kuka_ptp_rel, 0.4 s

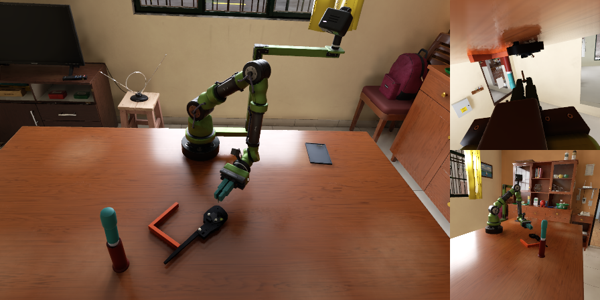R joints -57 42 -11 135 -119 86 -28, 362 72 84, 80 -58 -17, 59 81 0, 8. Camera 1037 26 797, -79 7 -61, 4 100 5

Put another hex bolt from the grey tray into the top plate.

PTP_REL {A1 2.23, A2 2.79, A3 2.38, A4 -0.99, A5 -1.50, A6 1.84, A7 1.29}
GRIP(0.3)
